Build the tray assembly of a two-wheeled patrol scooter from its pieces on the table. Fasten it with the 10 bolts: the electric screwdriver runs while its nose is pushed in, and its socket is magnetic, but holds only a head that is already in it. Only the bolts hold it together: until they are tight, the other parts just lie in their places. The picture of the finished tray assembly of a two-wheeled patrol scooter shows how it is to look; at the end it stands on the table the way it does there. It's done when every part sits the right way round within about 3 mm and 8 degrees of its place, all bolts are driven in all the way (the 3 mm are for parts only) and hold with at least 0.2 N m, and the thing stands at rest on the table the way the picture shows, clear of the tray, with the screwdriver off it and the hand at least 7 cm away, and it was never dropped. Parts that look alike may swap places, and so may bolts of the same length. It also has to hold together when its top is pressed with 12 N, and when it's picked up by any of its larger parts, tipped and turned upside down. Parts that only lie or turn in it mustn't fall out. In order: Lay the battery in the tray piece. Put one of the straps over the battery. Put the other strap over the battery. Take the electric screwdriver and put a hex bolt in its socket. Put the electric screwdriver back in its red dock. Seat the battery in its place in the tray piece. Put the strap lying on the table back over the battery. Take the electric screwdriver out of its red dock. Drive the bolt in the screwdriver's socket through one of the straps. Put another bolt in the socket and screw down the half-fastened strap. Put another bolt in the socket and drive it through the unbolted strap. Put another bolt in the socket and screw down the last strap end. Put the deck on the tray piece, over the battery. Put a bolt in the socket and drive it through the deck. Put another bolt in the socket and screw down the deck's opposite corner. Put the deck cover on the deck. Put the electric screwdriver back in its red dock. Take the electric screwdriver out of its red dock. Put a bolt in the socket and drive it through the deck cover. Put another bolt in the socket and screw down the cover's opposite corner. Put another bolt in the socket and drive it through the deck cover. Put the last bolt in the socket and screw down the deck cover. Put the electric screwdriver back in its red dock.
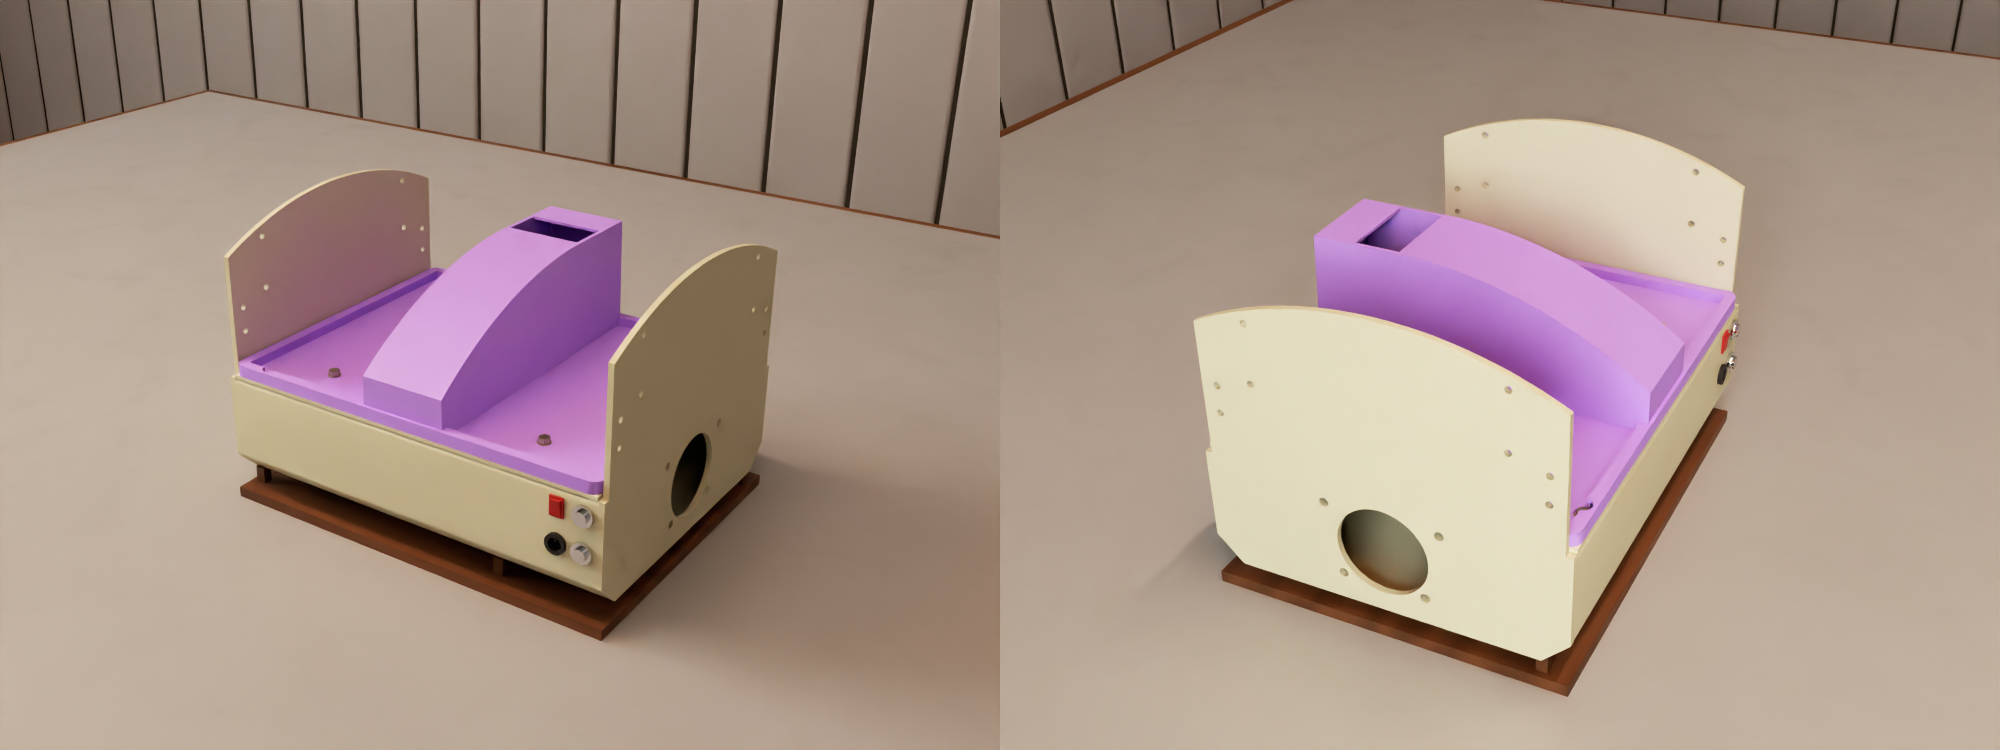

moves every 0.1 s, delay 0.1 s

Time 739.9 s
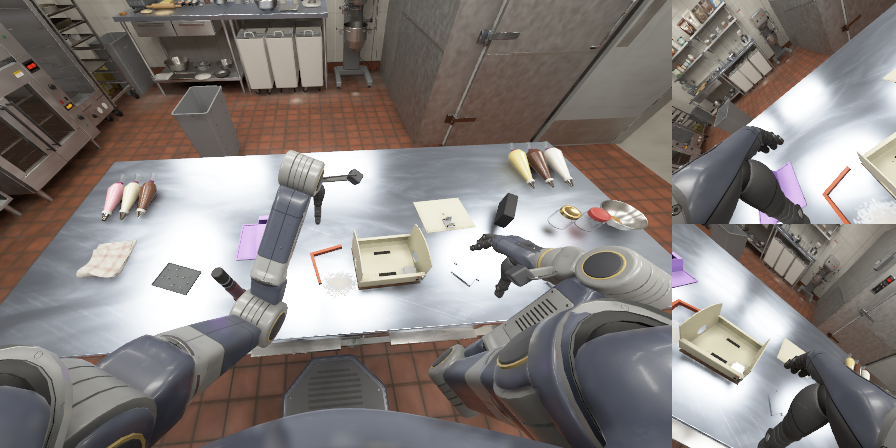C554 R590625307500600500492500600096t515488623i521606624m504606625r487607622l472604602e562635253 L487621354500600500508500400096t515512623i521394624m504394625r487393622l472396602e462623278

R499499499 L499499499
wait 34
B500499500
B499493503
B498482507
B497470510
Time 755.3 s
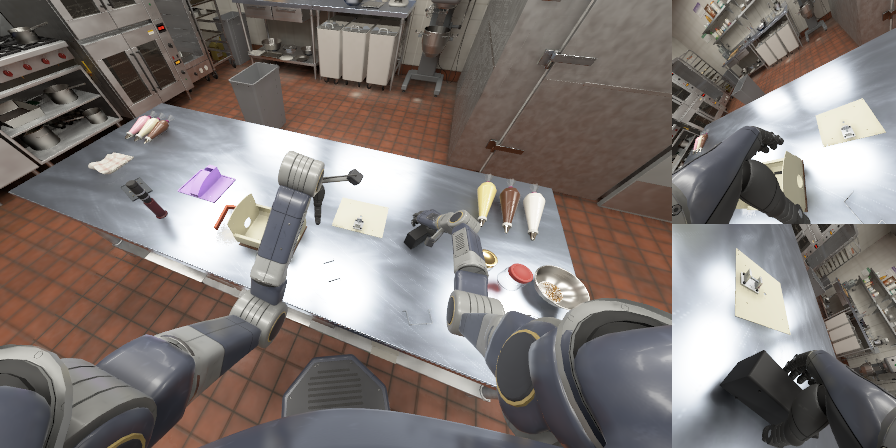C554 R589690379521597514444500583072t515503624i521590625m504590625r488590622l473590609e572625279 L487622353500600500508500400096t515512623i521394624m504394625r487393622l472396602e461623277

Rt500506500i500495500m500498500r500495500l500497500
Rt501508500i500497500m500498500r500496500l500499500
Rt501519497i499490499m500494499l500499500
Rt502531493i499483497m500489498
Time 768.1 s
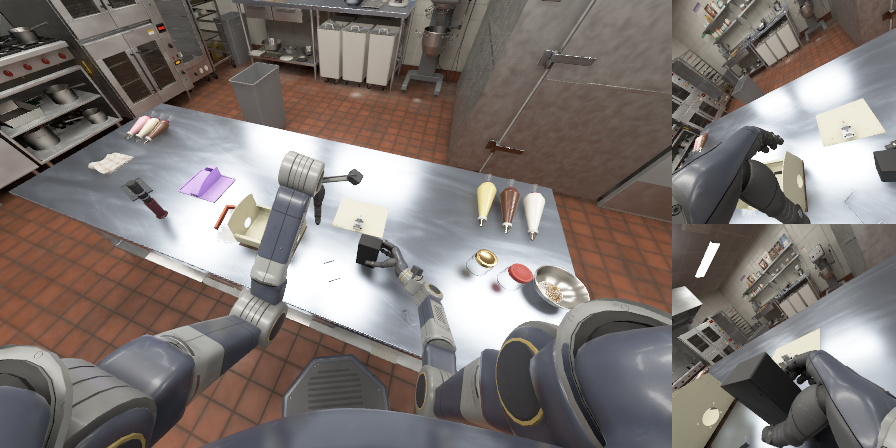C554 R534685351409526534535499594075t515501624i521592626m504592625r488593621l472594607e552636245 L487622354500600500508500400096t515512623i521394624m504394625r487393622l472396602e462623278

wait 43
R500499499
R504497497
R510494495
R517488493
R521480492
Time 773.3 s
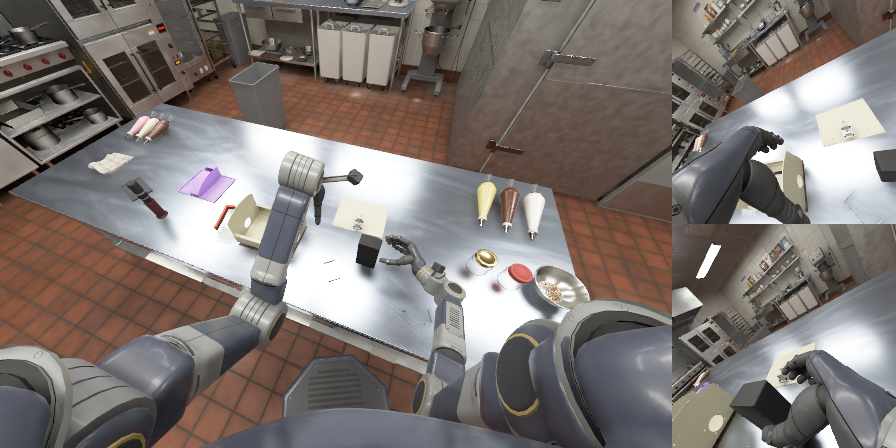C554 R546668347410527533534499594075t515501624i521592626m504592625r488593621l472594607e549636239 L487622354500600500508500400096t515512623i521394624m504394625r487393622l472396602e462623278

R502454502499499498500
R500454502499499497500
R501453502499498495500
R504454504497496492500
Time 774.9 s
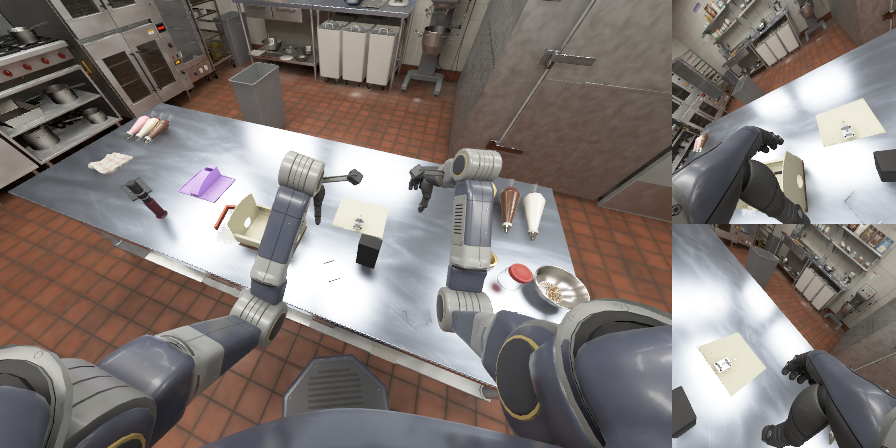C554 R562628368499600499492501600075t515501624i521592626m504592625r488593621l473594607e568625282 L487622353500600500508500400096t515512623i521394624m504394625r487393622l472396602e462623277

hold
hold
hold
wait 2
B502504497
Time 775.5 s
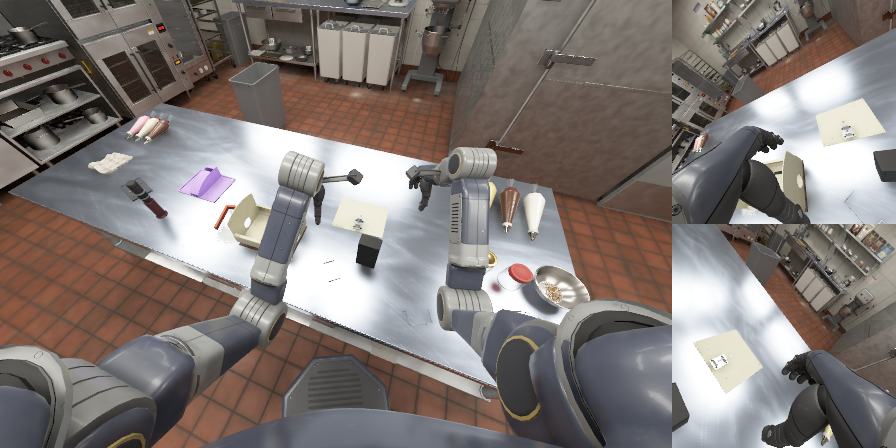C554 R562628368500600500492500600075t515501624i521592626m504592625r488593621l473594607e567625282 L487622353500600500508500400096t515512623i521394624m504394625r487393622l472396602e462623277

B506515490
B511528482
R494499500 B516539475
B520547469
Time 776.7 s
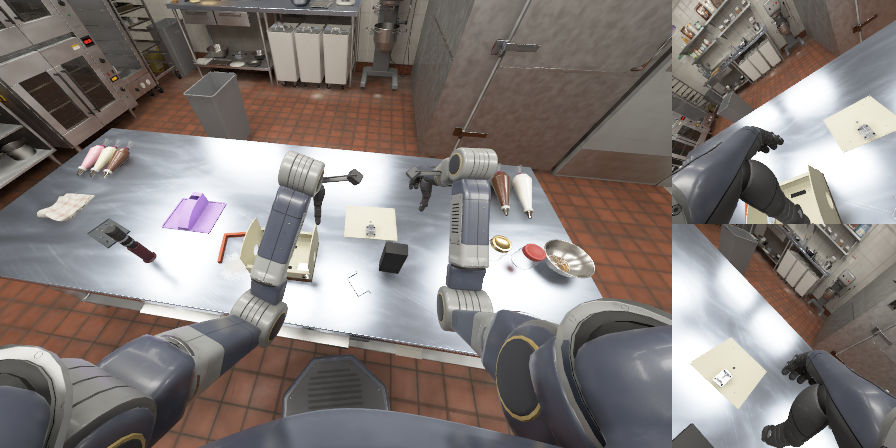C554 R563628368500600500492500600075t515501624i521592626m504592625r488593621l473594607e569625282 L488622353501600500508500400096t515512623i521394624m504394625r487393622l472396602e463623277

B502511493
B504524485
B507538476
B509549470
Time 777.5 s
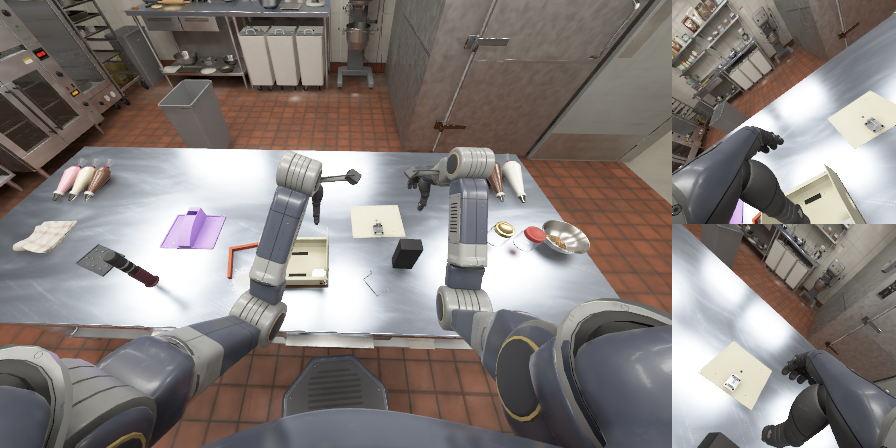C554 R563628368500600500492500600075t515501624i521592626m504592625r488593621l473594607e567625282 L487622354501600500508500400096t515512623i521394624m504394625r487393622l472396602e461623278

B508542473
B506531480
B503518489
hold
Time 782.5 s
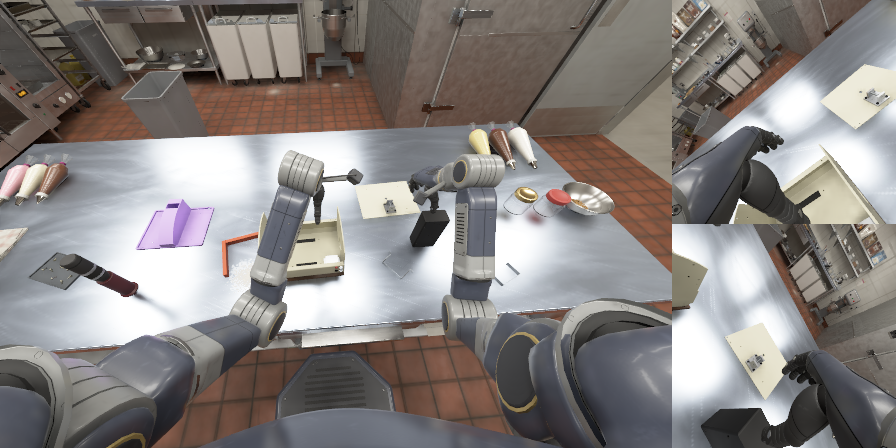C554 R566625361528594517449500586081t515499624i521595626m504595625r488595621l473596607e570628275 L487621353500600500508500400096t515512623i521394624m504394625r487393622l472396602e462623278

R506500481513472483500
R506500481515472484500t500495500i500505500m500505500r500505500l499505498
R507502482516472486500r500504500
R509505482517472488500t500495499i500505499m500506500r500506500l499506497
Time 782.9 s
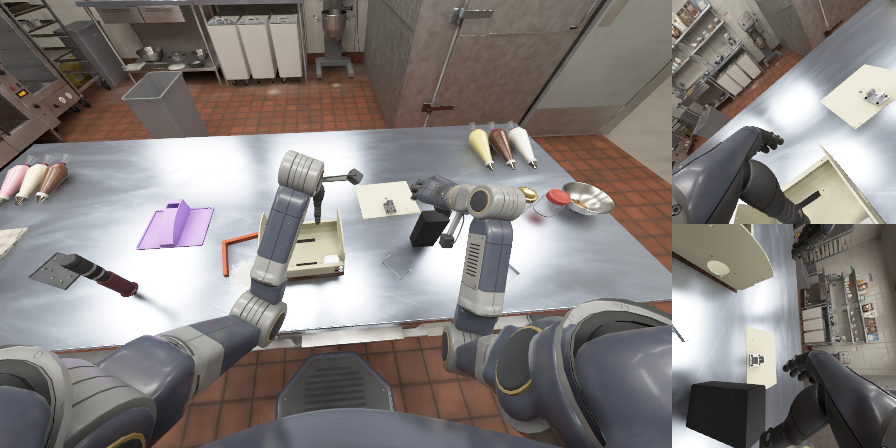C554 R569625355535578551418499557092t515493624i521601626m504600625r488601621l472599605e566634260 L487621354500600500508500400096t515512623i521394624m504394625r487393622l472396602e462623278

R510509481519471490500
R510515482520471492500
R511524483520472494500
R510530484519475496500t500499500
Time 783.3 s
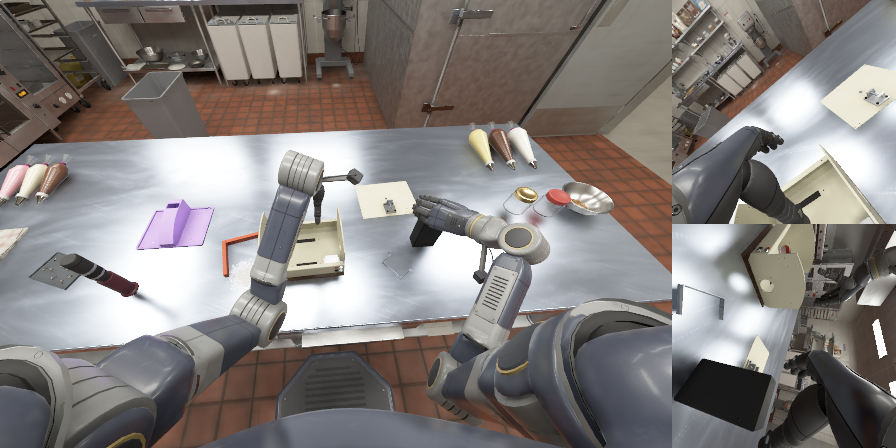C554 R573631348513554583401499516096t515490623i521604625m504604625r488605621l472602603e557636248 L487621354500600500508500400096t515512623i521394624m504394625r487393622l472396602e462623278

R508527488516480498500
R505520492511486499500
R502509496505493499500
R500502498
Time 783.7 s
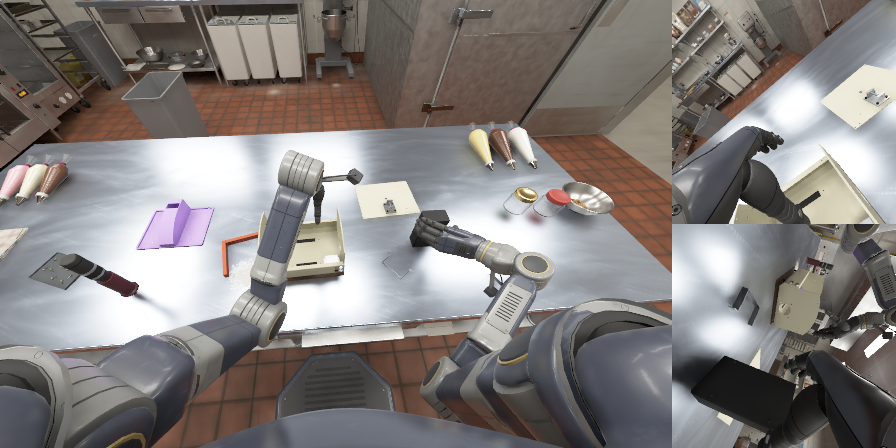C554 R575640345494538592400500494096t515489623i521604625m504604625r488605621l472603603e556636247 L487621354500600500508500400096t515512623i521394624m504394625r487393622l472396602e461623278

hold
hold
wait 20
R499500500
R500505503
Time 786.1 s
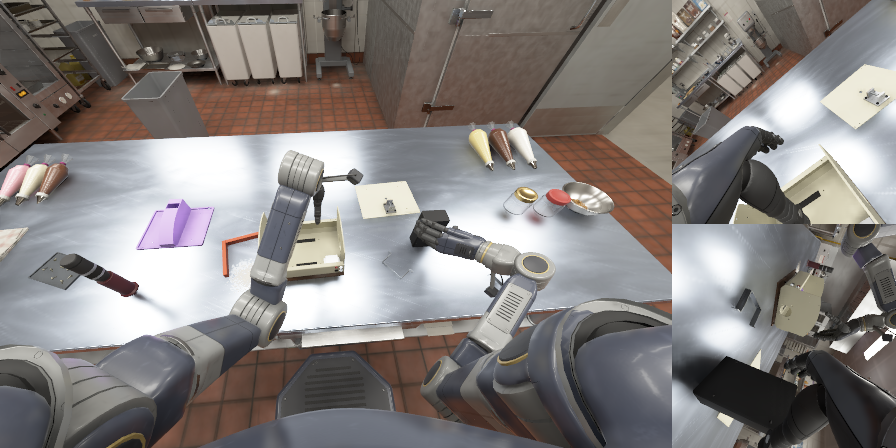C554 R575640345494539592400500494096t515489623i521604625m504604625r488605621l472603603e556636247 L487621354500600500508500400096t515512623i521394624m504394625r487393622l472396602e461623278

R500510508500499500500
R500515511
R500518512
R499518507
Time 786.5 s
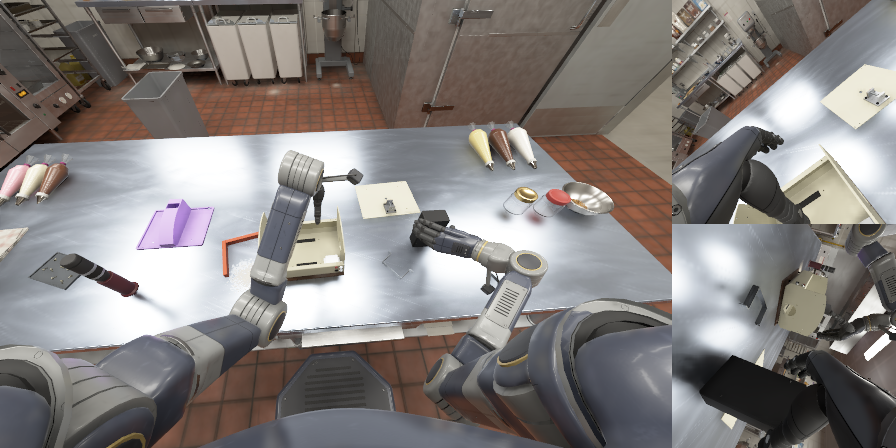C554 R576646349494539592400500493096t515489623i521604625m504604625r488605621l472603603e559636249 L487621354500600500508500400096t515512623i521394624m504394625r487393622l472396602e461623278

R499516502
R499513500
R499509500
R499504499
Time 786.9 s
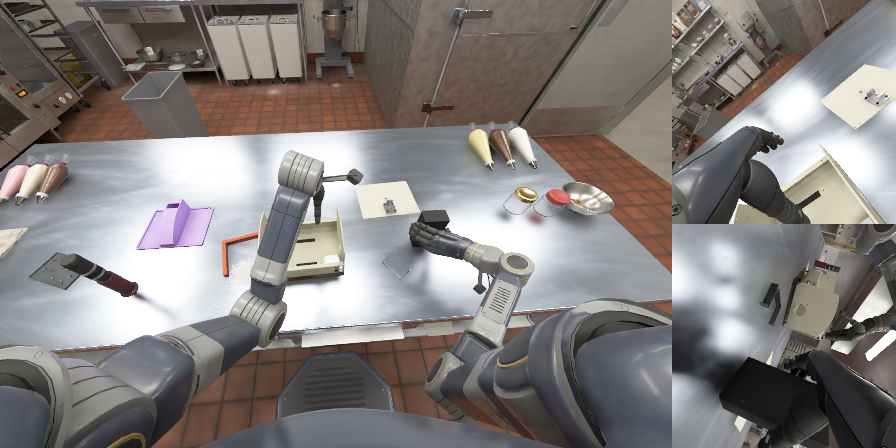C554 R575653351493539592400500493096t515489623i521604625m504604625r488605621l472603603e559636249 L487621354500600500508500400096t515512623i521394624m504394625r487393622l472396602e461623278

hold
hold
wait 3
Rt500507501i500495501m500497500r500496500l500497501
Rt500509501i500493501m500490500r500495500l500496502
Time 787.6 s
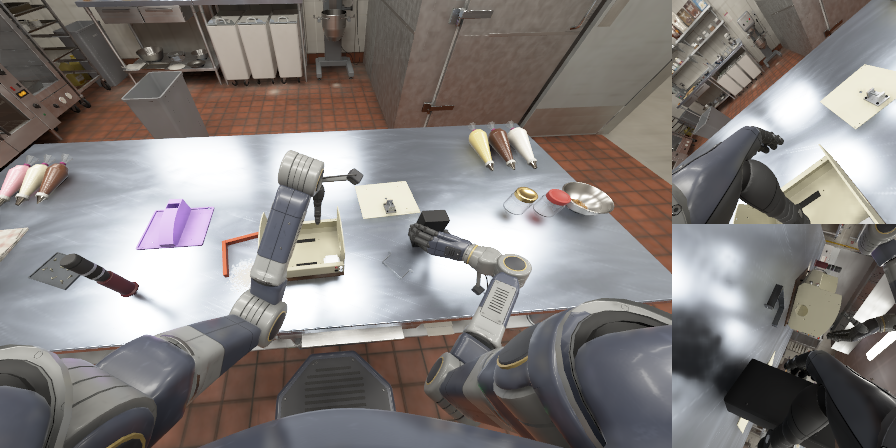C554 R575653351494539592400500493096t515491624i521603625m504604625r488604621l472601604e558636249 L487621354500600500508500400096t515512623i521394624m504394625r487393622l472396602e461623278

Ri500494500m500495500r500495500l500496502
Rt500505500i500496500m500495500r500494500
Ri499500500m500499500r500495500l500499501
Rt500512501i500495501m500495500r500496500l500499501
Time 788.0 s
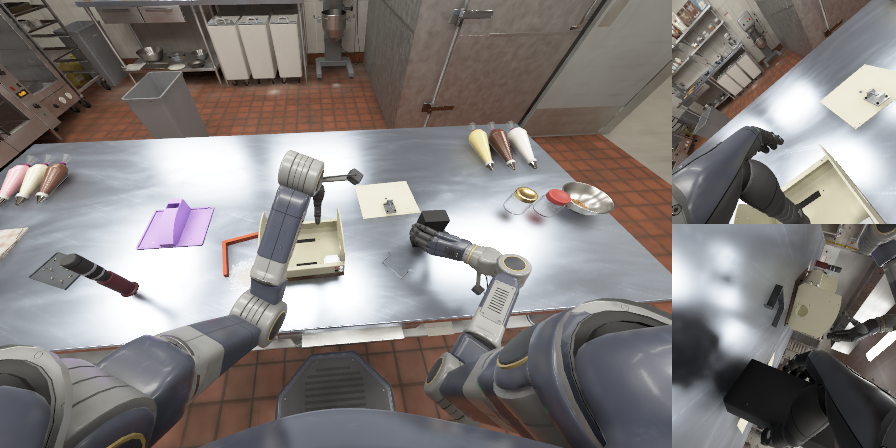C554 R575653351494539592400500493081t515500624i521596626m504596625r488596621l473597606e558636249 L487621354500600500508500400096t515512623i521394624m504394625r487393622l472396602e462623278

Rt500522500i500489501m500493500r500494500
Rt501530498i500484501m500490500
Rt502536496i500484500m500491500l500497501
Rr500495500
Rt502537494i499483499m500491499
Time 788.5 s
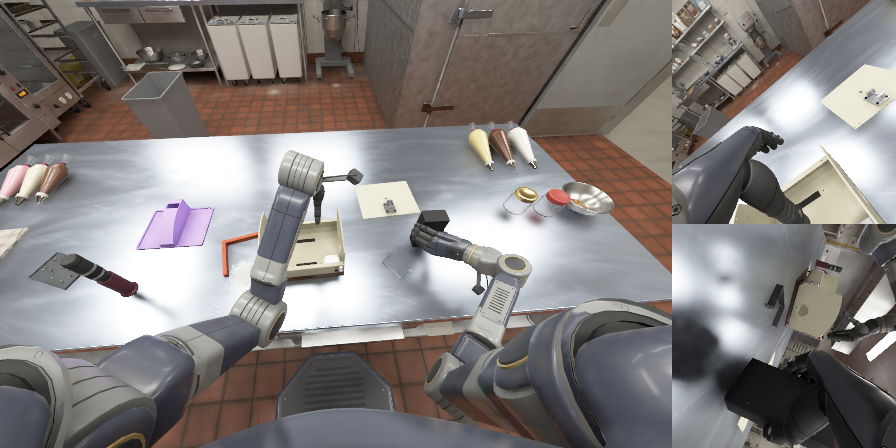C554 R575653351494539592400501493070t516505625i521590626m504590626r488590621l473596606e558636249 L487621354500600500508500400096t515512623i521394624m504394625r487393622l472396602e461623278

Rt501537494r500495500l499497502
hold
Rr500495500
Rl500501500
Rm501491499l500493503
Rl500499500
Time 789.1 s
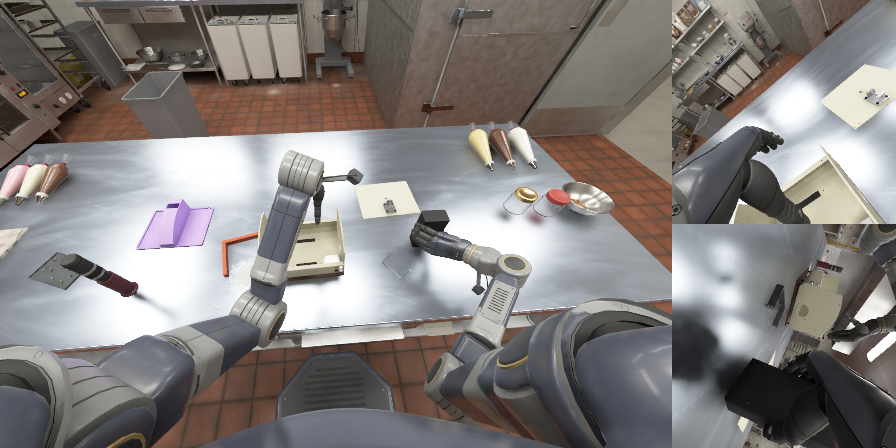C554 R575653351494539592400501493070t515505625i520590626m504590625r487590621l472596607e558636249 L487621354500600500508500400096t515512623i521394624m504394625r487393622l472396602e461623278

Rl500498501
Rt501538494i500484500l500497501
Rm500492499l500498501
Rl500499500
Rl500501500
Rt501537494l500498501
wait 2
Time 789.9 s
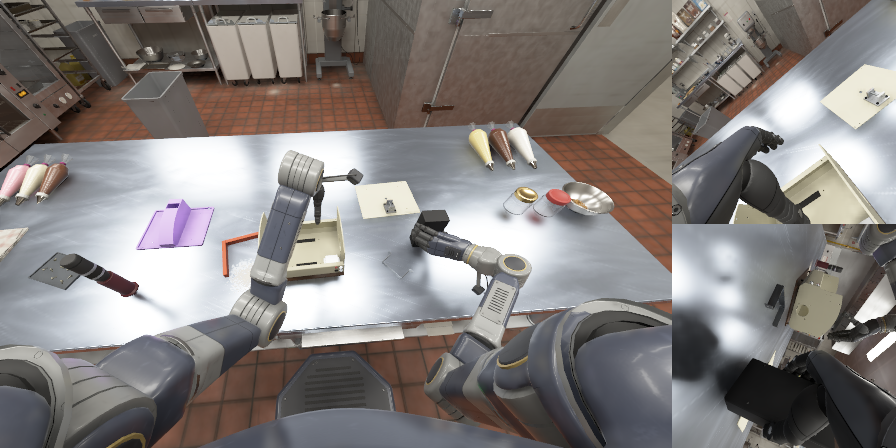C554 R575653351494539592400501493070t515505625i521590626m504590625r488590621l473596606e558636249 L487621354500600500508500400096t515512623i521394624m504394625r487393622l472396602e461623278

hold
hold
hold
Rl499498501
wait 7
Rl500499501
hold
Rt500537494
Rr501495500l499498501
hold
hold
hold
Rl499499501
hold
hold
Rl500498501
hold
hold
R499496499l499499500 L492501499
R499492499t501537494 L483502499
R497483499499499500500 L472503500
R495473498498499500500t497537494i500482499l500498501 L463503502
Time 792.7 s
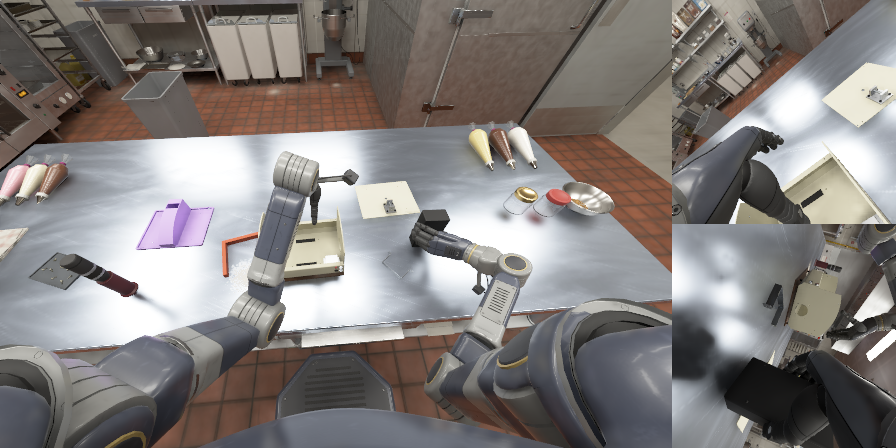C554 R575652350493540592400500493070t519505625i521590626m504590625r488589621l472595607e558636249 L482622354500600500507500400096t515512623i521394624m504394625r487393622l472396602e459624276

R491465498495500500500l500498501 L458504503
R486459498493500500500t495536494 L458505504
R482455498492500499500t494536494l501500500 L458506504
R478454496491500499500 L458507503
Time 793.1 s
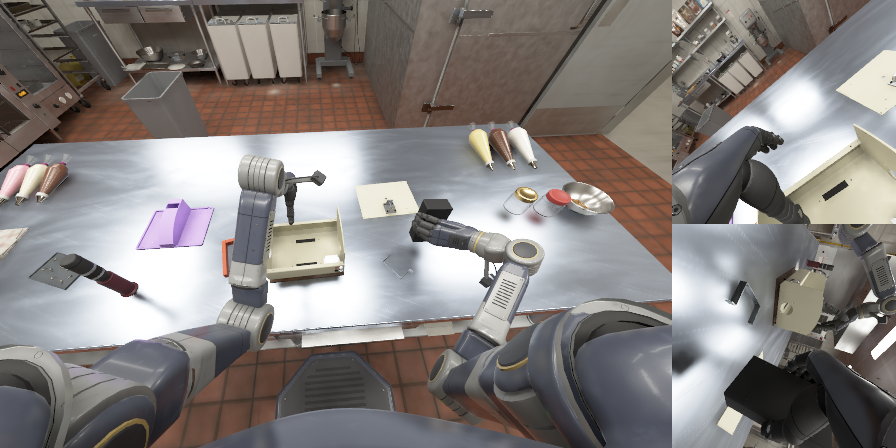C554 R570636350493548588400500492069t518506625i521590626m504590625r488589621l472594607e562635252 L464624356500600500508500400096t515512623i521394624m504394625r487393622l472396602e453626274

R476453496491499500500e520494516 L459507502
R475453497491499500500t495536494i500482500l499500500 L460508501
R471457497489500499500 L466506500
R466463497486500499500m501491500l500499500 L473503500
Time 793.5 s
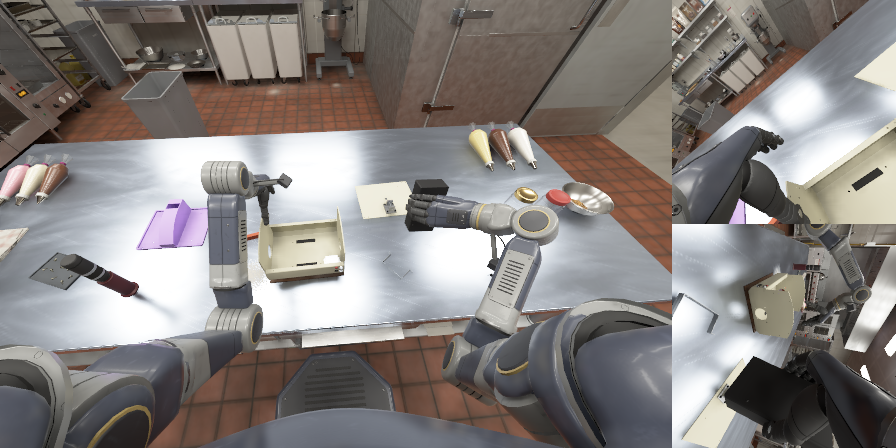C554 R560617349493561579400500492070t516506625i521590626m504590625r488590621l473595607e572632262 L447628357500600500508500400096t515512623i521394624m504394625r487393622l472396602e448627273

R461472497483499499500 L483501501
R456482497480499499500m501491499 L493500500
R453489497479500499500t495536494
R453494497479500498500
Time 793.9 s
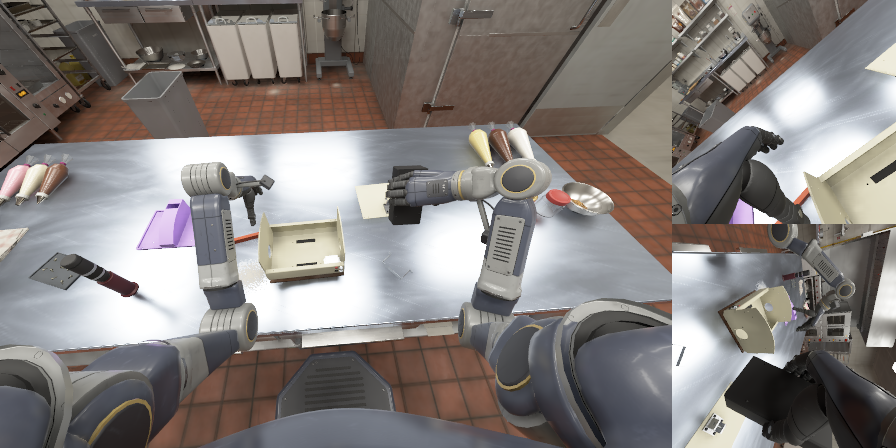C554 R542608347495581559400500490070t517505625i521590626m504590625r488590621l473595607e578623280 L441629357500600500508500400096t515512623i521394624m504394625r487393622l472396602e447627273

R452496497479499498500e497477538
R451495498479499499500e498473537
R451495498479500499500e493472536
R451497496479500498500e489472533
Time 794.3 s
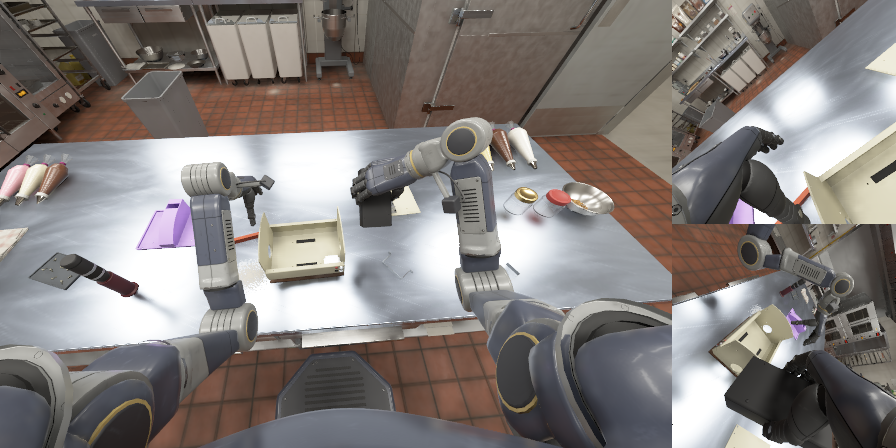C554 R520607345497596529401501489070t516505625i521590626m504590625r488590621l473595607e575611297 L441629357500600500508500400096t515512623i521394624m504394625r487393622l472396602e447627273

R451502495479499498500
R452507496480499499500
R455516495482500499500
R461524495483500499500
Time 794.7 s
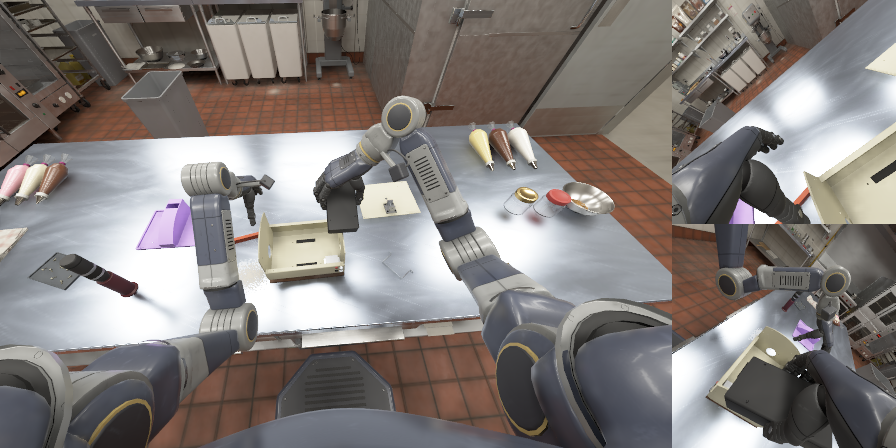C554 R499610342501600496401501488070t515505625i521590626m504590625r488590621l473595607e564604306 L441629357500600500508500400096t515512623i521394624m504394625r487393622l472396602e447627273

R467531496485500499500
R472536498488500499500e481501501
R475539499490499499500
R476539498490500499500
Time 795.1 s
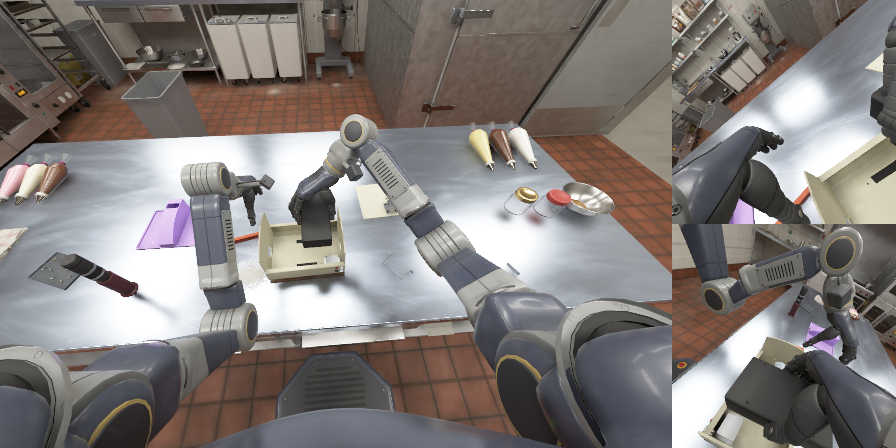C554 R484625340504596474401501488070t515505625i521590626m504590625r488590621l473595607e554604307 L441629357500600500508500400096t515512623i521394624m504394625r487393622l472396602e447627273

R479534497491500500500
R484526497494500500500t498537494
R492514498497500500500
R498504499499500500500
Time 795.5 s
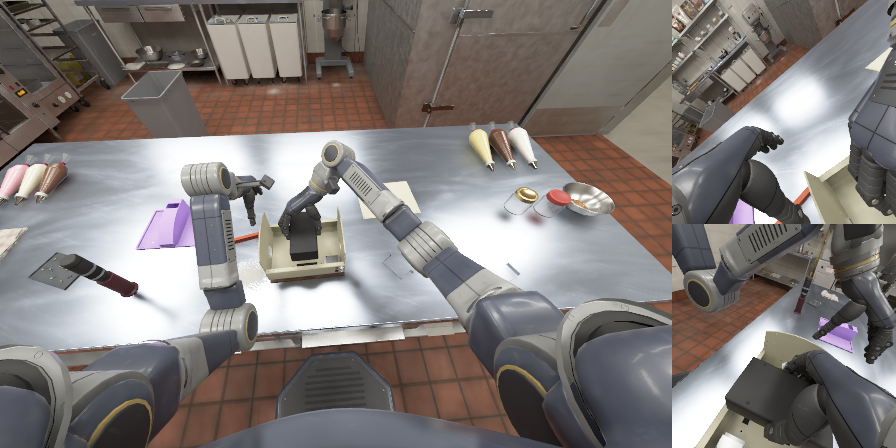C554 R476640339506592462401501487070t514505625i521590626m504590625r488590621l473595607e547604307 L441629357500600500508500400096t515512623i521394624m504394625r487393622l472396602e448627273

Rt499537494m500491499
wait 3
Rt500537494
hold
Rl500501500
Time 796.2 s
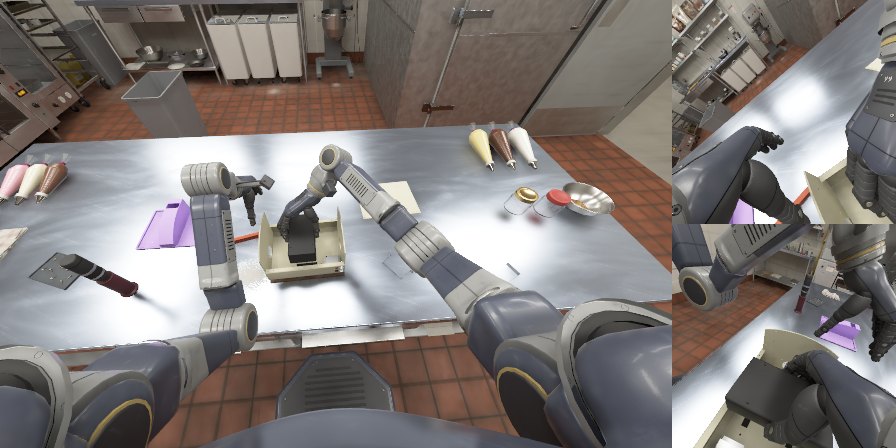C554 R475640339506592461401500487070t514505625i521590626m504590625r488590621l473595607e546604307 L441629357500600500508500400096t515512623i521394624m504394625r487393622l472396602e447627273

hold
Rl499502499
Rt501536494l499503499
Rt502536494l499504498
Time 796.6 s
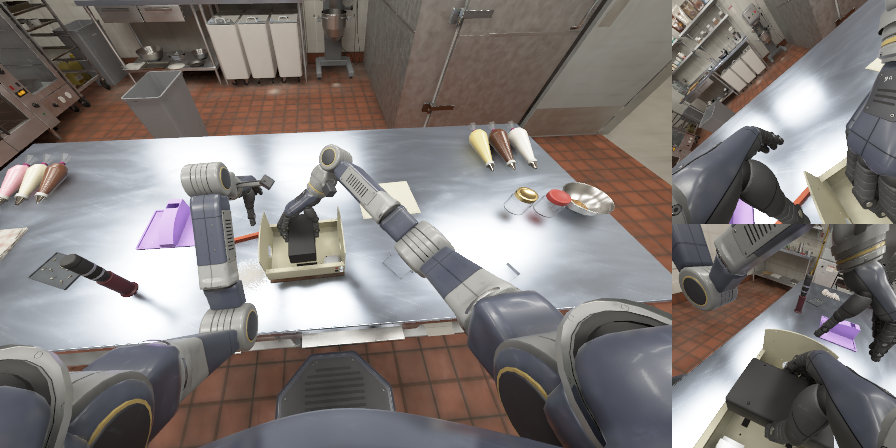C554 R475640339506592461401500487070t513506625i521590626m504591625r488591621l473597606e547604307 L441629357500600500508500400096t515512623i521394624m504394625r487393622l472396602e447627273

Rl500501500
Rt503536494l500501500
hold
Rt504536494l500498501
Rl499500500
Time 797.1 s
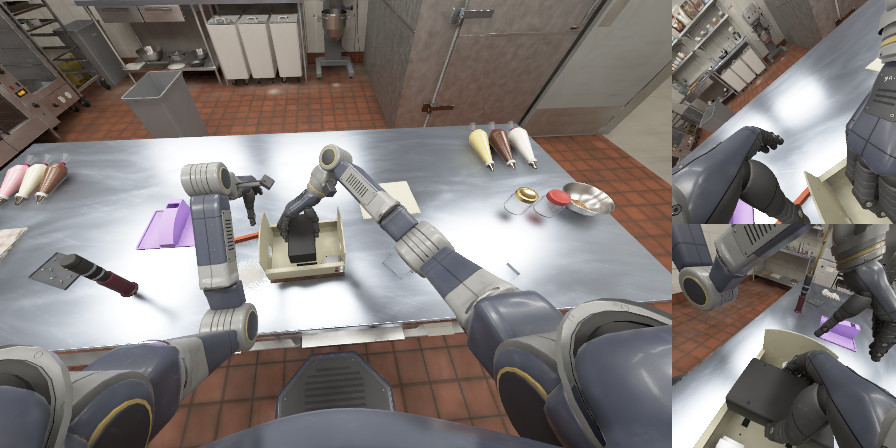C554 R475640339506592461401500487070t514506625i521590626m504591625r488591621l472599605e546604307 L441629357500600500508500400096t515512623i521394624m504394625r487393622l472396602e447627273

hold
Rl500498501
Ri500481499l500498501
hold
hold
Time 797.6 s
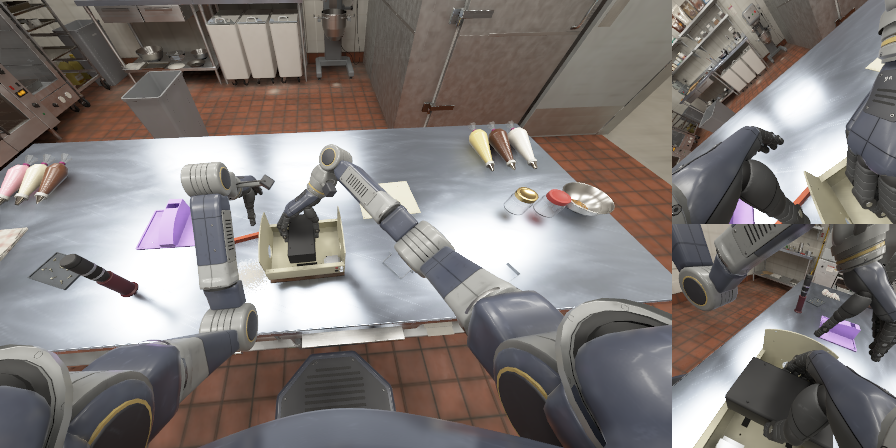C554 R475640339506592461401500487070t515506625i521590626m504591625r488591621l472597606e546604307 L441629357500600500508500400096t515512623i521394624m504394625r487393622l472396602e447627273

hold
hold
Rm500490499
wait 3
R502500498503500501500l501500500
R503504497505500502500
R503512497504500502500
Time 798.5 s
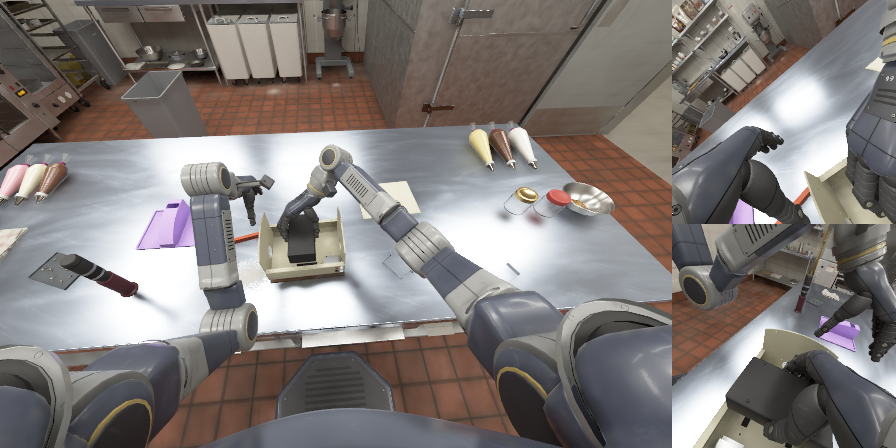C554 R476641339505593464401500487070t515506625i521590626m504591625r488591621l472597606e548606305 L441629357500600500508500400096t515512623i521394624m504394625r487393622l472396602e447627273

R502518498
R502521499501500500500
R501520499l499500500
R500517499
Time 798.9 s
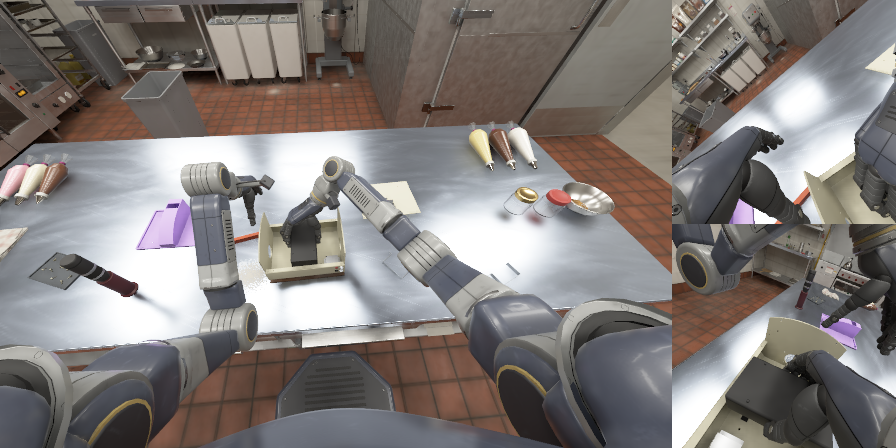C554 R477650339504594466401499487070t515506625i521590626m504591625r488591621l473597606e548610303 L441629357500600500508500400096t515512623i521394624m504394625r487393622l472396602e447627273

R500513500
R500508500t502536494
R500504499
R500501499
